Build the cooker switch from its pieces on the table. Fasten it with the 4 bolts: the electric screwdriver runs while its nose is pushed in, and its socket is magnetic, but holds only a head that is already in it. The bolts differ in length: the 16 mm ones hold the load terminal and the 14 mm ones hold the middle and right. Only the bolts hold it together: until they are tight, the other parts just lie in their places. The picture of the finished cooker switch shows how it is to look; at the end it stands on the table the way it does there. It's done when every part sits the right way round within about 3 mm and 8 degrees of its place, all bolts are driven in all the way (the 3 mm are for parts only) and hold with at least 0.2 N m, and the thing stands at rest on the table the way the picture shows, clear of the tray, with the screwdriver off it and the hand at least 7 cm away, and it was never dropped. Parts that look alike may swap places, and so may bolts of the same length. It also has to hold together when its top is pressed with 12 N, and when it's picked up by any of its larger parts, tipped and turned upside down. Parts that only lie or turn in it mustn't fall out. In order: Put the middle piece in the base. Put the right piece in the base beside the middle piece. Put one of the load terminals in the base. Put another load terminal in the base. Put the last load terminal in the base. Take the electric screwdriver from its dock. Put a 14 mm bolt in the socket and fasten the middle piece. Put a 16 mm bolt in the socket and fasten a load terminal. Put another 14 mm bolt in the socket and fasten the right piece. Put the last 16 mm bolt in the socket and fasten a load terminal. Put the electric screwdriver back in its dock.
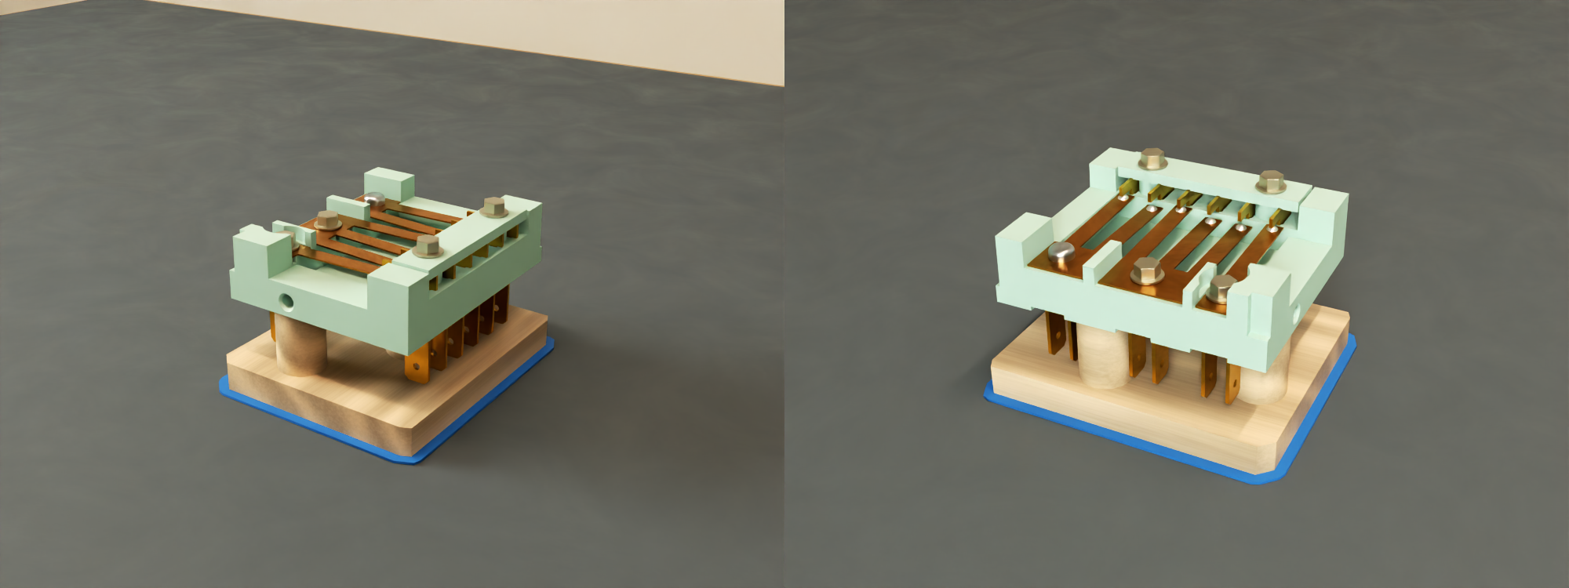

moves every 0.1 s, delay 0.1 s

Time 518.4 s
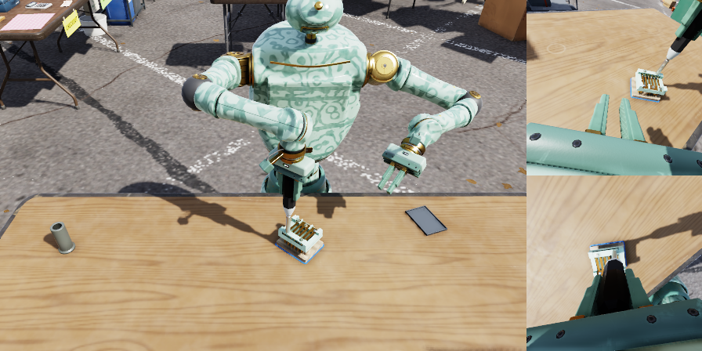C539 R518681451500600501418499558033e457625491 L585688464441553439427499569018e669665547

hold
R499503500
R499501501
R499498501
R499494501
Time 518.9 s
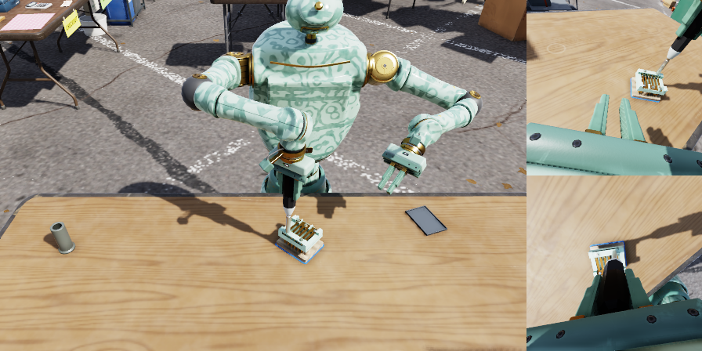C539 R517680451500600501418500558033e457625491 L585688464441553439427499569018e669665547

R499489501
R499482501
R500476501
R501478501
R500484500
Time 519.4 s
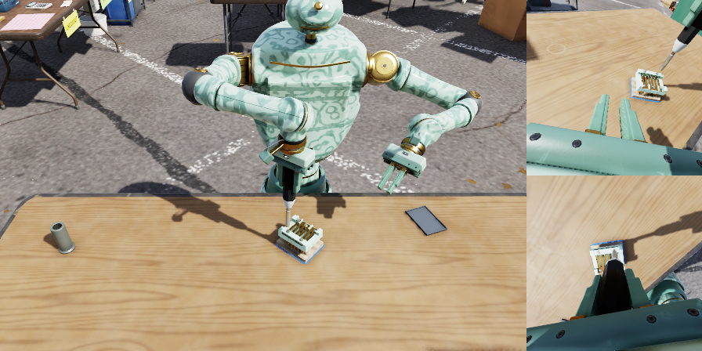C539 R517672451499600501418499558033e458620492 L585688464441553439427499569018e669665547

R500491500
hold
hold
hold
hold
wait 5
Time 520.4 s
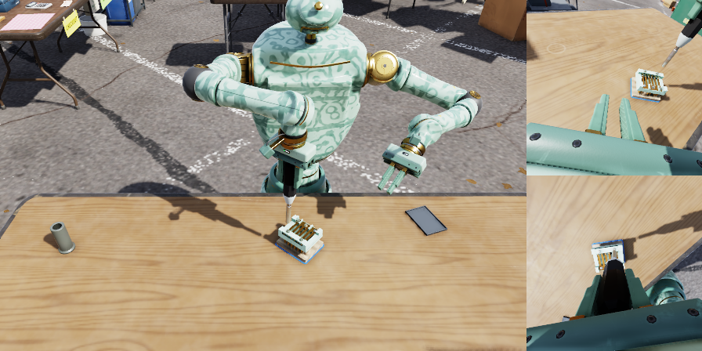C539 R517670451499600501418499557033e458618492 L585688464441553439427499569018e669665547

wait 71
B500499500
B500493500
B500481500
B500467500
B500456500
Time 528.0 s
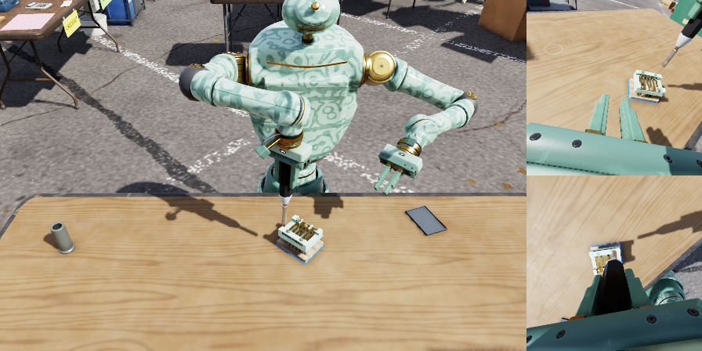C539 R510670451499600501418499557033e451618492 L578688463441553439427499569018e662665547

B500447500
B500443500
B500442500
B499444500
B499449500
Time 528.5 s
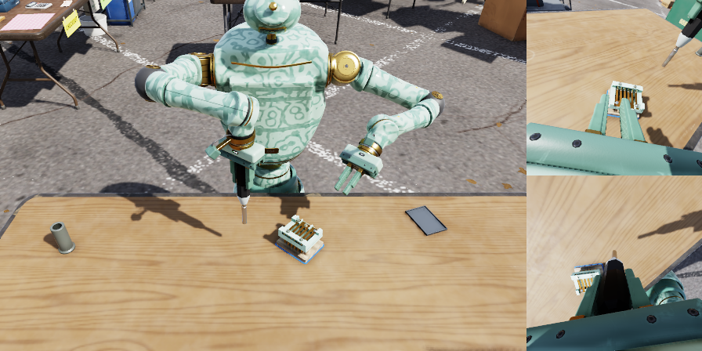C539 R480670450500600501418499557033e422619492 L548688463442553439427499569018e632665546

B500458500
B500471500
B500486500
hold
hold
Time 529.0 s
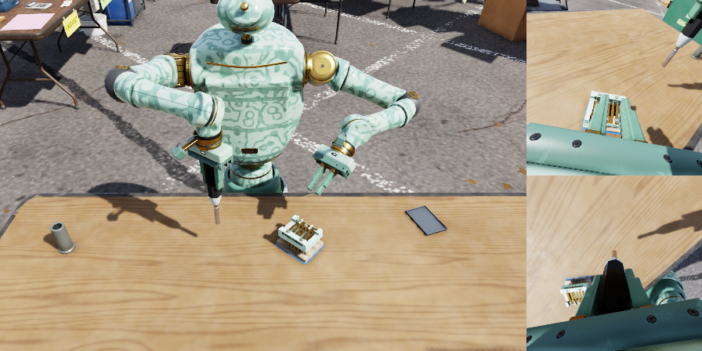C539 R468670450500600501418499557033e409619491 L535688463442553439427499569018e619665546

hold
hold
hold
hold
hold
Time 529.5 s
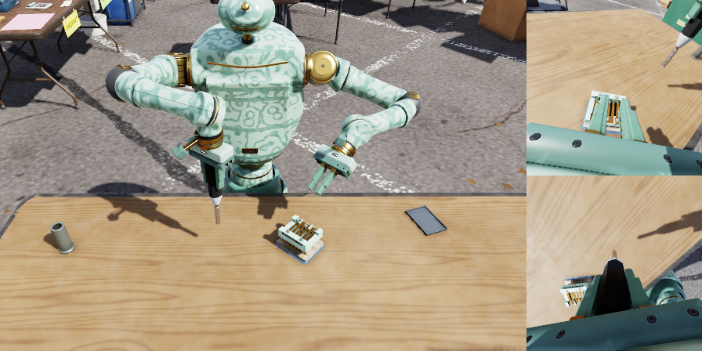C539 R468670450499600501418499557033e409619491 L535688463441553439427499569018e619665546

hold
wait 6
R496498501 L501495500
R489497500 L502488500
R476497500 L502477501
R462497501 L500466502
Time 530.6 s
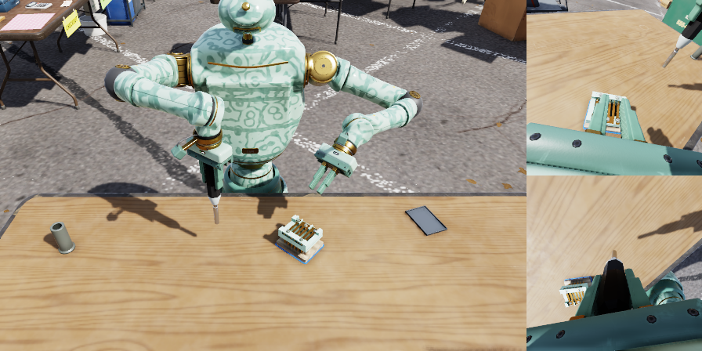C539 R465670450499600501418499557033e405618493 L536685462442553439427499569018e620663546

R452496502 L499464502
R447495501 L498471501
R448494500 L498482501
R448494499 L498491501
R448495500 L499497501
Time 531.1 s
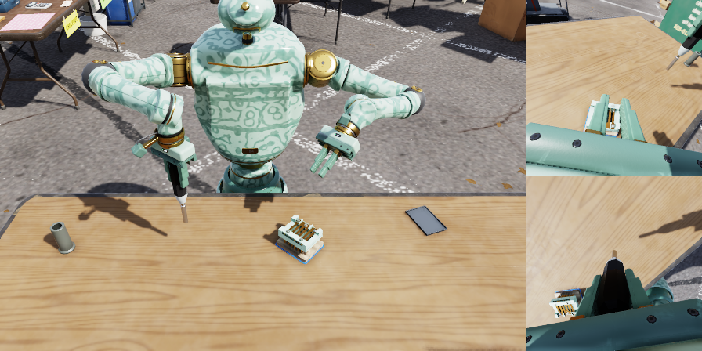C539 R439668450500600501418499557033e386618501 L536671463442553439427499569018e620659543

R448495503
R448495503
R448496502
R448498500
R448499500
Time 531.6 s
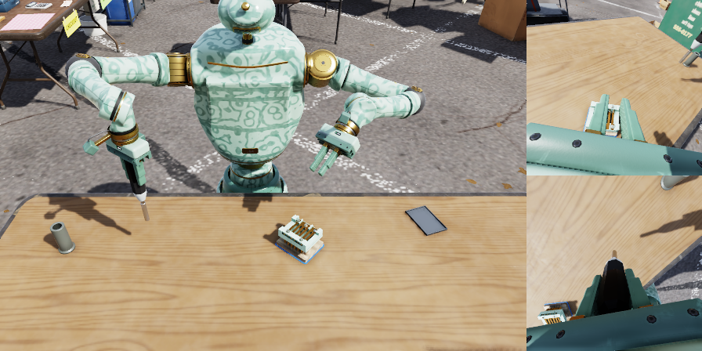C539 R412667450500600501418499557033e372619512 L535670463441553439427499569018e620659543

R449498500
R451495500
R451493500
R449492500
R447493500
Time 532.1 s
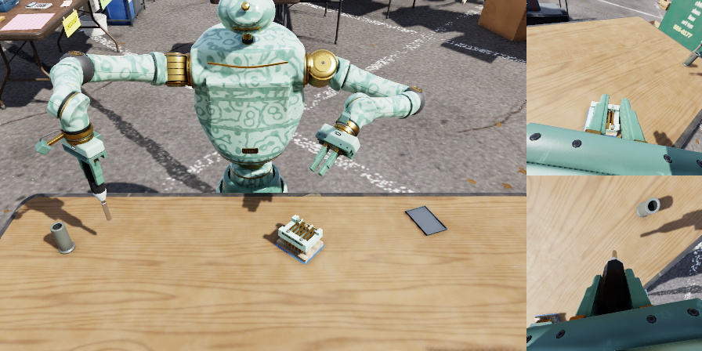C539 R385666450500600501418499557033e366620520 L535671463441553439427499569018e620659543

R446495500
R448496500
R450499501499500501500
R459502501
R469505501
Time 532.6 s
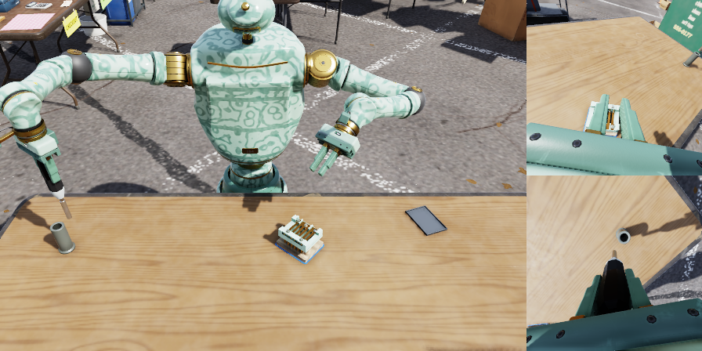C539 R358665450500600501418500557033e364621521 L535671463442553439427499569018e620659543

R482506500
R492504500
R498502501
hold
hold
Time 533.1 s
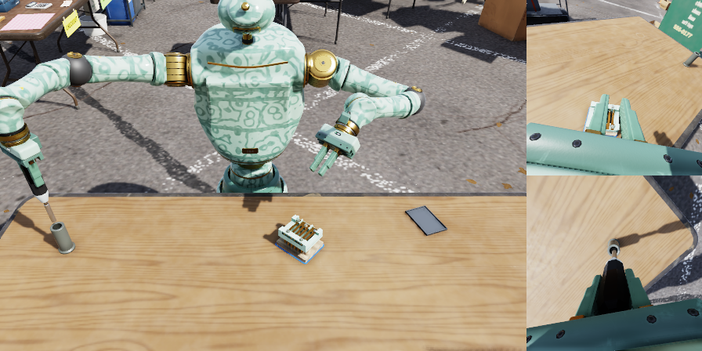C539 R351668450500600500418499557033e364622521 L535671463442553439427499569018e620659543

R501498500
hold
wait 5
R501502500
R501508499
R502517499
